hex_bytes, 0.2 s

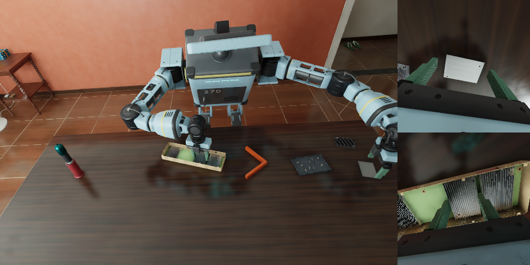R -59 861 721, 1 100 0, 95 -1 -31, 56. L 702 850 611, 0 100 0, -25 0 -97, 104. Base. Camera 887, -6 69 72, 100 8 0

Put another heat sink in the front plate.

8047FB8118008008005A28008008008008008000ED800800800
